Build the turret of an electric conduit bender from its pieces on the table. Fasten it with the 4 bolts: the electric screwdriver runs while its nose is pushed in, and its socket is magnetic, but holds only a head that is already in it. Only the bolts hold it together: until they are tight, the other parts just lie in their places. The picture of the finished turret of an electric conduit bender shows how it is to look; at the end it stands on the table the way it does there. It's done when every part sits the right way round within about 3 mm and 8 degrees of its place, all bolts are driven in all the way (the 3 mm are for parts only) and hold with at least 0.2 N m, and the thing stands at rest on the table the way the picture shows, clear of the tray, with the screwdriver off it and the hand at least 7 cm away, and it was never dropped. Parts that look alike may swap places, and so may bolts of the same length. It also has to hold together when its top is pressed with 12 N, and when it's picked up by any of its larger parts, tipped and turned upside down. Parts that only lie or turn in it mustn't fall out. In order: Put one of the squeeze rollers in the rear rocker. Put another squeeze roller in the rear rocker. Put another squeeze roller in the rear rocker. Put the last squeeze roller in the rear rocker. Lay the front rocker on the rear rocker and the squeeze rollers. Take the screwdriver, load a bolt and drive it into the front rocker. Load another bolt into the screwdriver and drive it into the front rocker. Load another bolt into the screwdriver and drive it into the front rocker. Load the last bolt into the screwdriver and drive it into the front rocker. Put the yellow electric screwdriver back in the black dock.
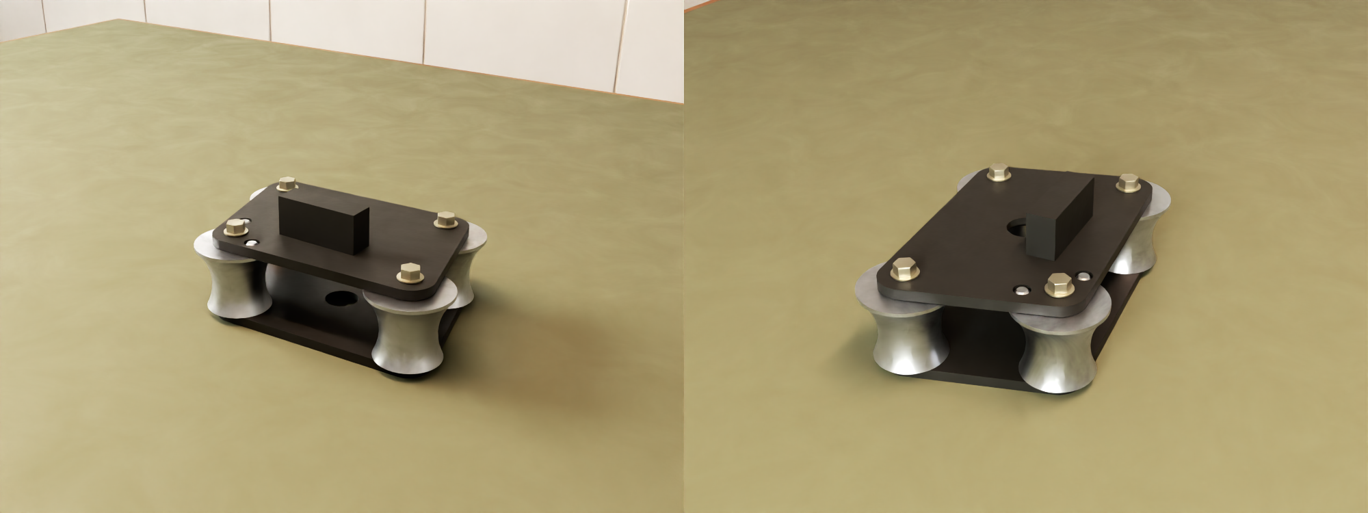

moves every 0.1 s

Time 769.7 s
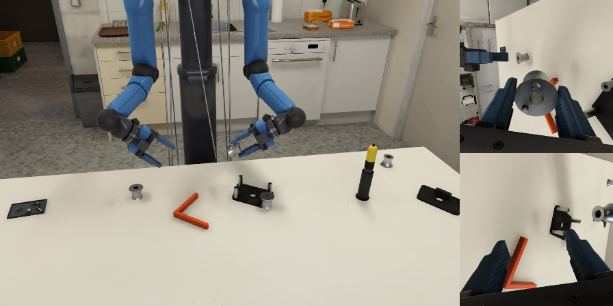C530 R445667535570569518565428524071e418612602 L506662543415552497552585495049e526612615

R481512493495498517500 L514508495510497486500
R482512492495498516500 L514509495509497486500
R481511493495498516500 L514509495508496486500
R480511493495498517500 L514508494507495485500
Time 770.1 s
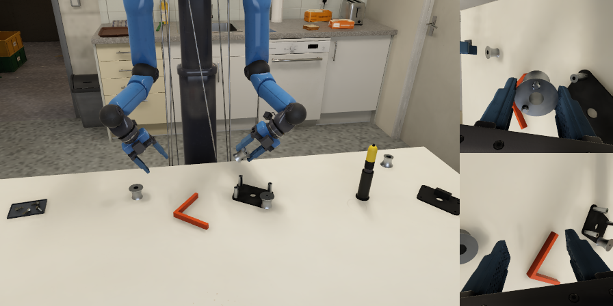C530 R436672531550586514580449531071e418612602 L513666541428570502569571510049e527611613

R480511493495498517500 L514508494507495485500
R480510492495498517500 L515508494506494485500
R480510493495497517500 L516508494505493485500
R479510493495497517500 L516507494505493485500
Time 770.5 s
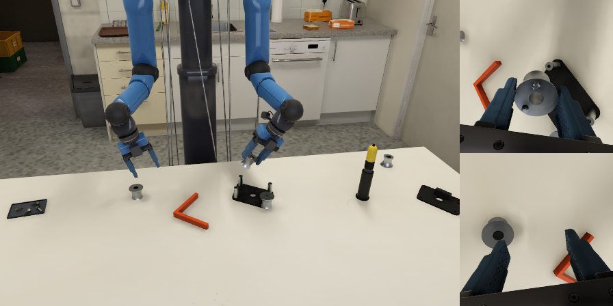C530 R427677527525596508589474538071e418612602 L519670538446584504583552523049e527611611

R480509493495498516500 L515507494504493485500
R482508494496498515500 L515508493503492485500
R486506496497499512500 L516508493502491486500
R490504497497499508500 L516507494501491486500
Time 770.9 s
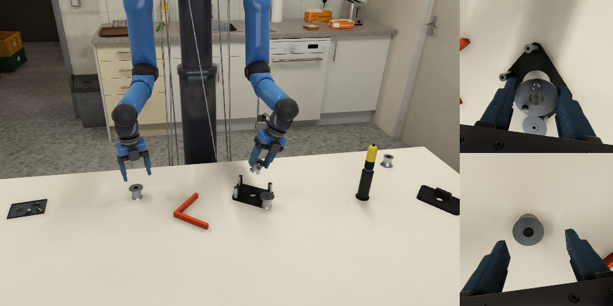C530 R419680525504600502591496541071e418612603 L527674535466594503588530536049e527611610

R495502498 L516507494501491485500
L515506494500491485500
L515505493499491486500
L514505494499492488500
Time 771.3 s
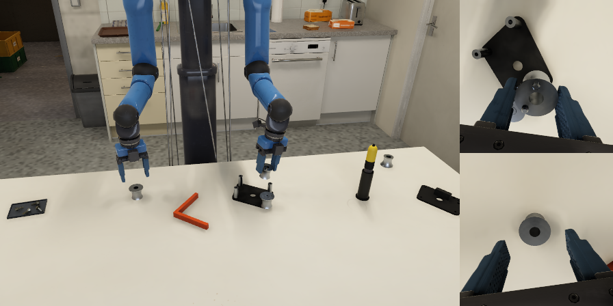C530 R418681524500600500591499542071e418611603 L534677532488599501587510549049e526611610

L511504495499494490500
L507502497499495493500
L504500499499497496500
hold
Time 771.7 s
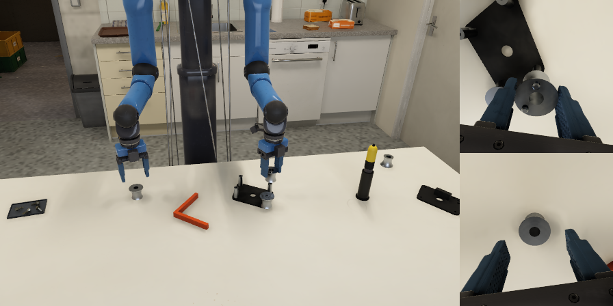C530 R418681524500600500591499542071e418612603 L537679531500600499583501555049e526611609

hold
hold
hold
R499500500500500501500
hold
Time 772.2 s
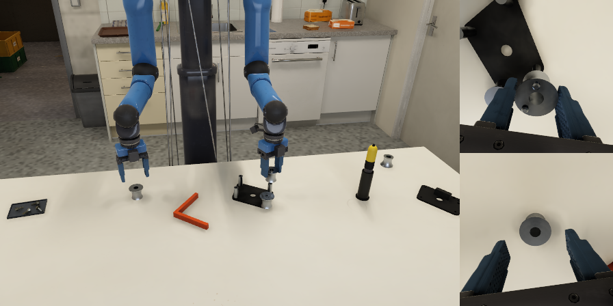C530 R418681524500600500591500542071e418612603 L537679531500600499583501555049e526611609

hold
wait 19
R500501501500500500488
R500507500 L499503500501500501500
R500514499 L499506501
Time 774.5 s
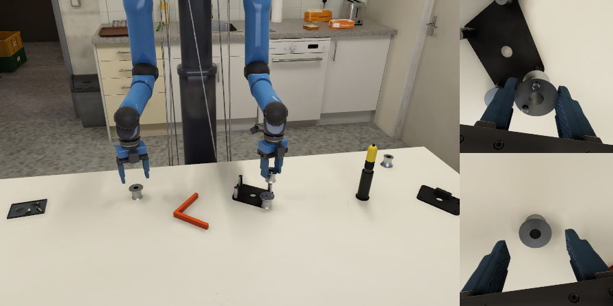C530 R418683524500600501591500542070e418612603 L537680531499600500583501555049e526611609

R499517499 L500507501
R499519500 L500506501501500501500
R499518500 L500506500
R500514500 L500506500
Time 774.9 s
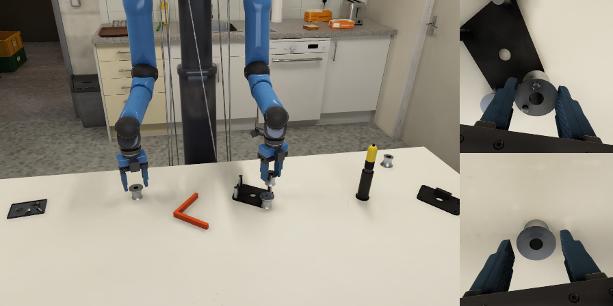C530 R418692524500600501591500542059e418612601 L537684531498600501583501555049e526611608

R500512500 L500508501
R500510500500500500460 L500510501
R500505501500500500460 L500512500
R500501501500500500460 L500514500
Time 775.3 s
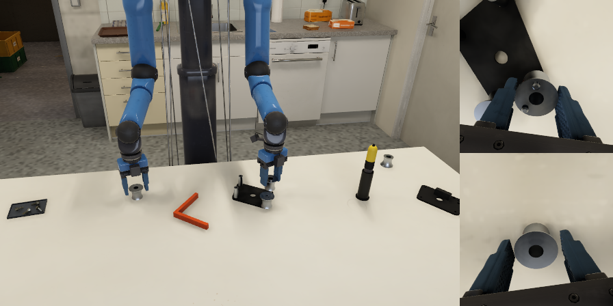C530 R418695524500600501591500542054e418612600 L537689531498600501583501555049e526611607

L500516500
R500500500500500500460 L500515500
R500500500500500500490 L500508500
R500500500500500500490
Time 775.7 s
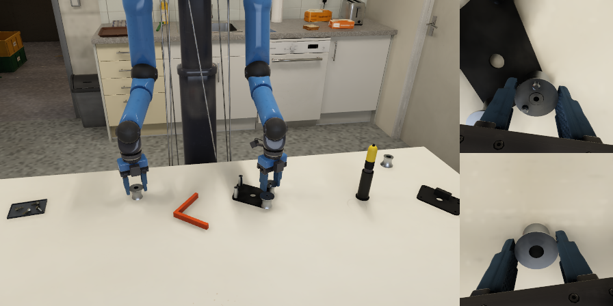C530 R418695524500600501591500542049e418611600 L537694531498600501583501555049e526610605

R500500500500500500490
hold
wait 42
R500499500 L500502500500500500514
R500492500 L500502500500500500513
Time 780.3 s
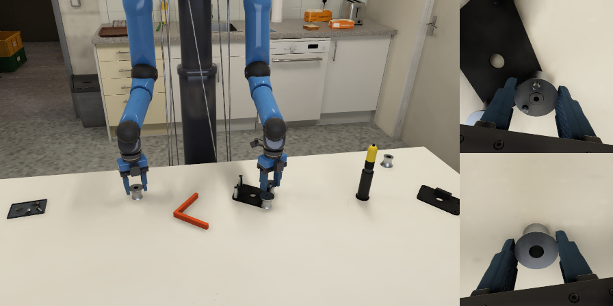C530 R418695524500600501591500542049e418612600 L537694531498600501583501555049e526611605

R500482500
R500470499
R500463500
R500467501
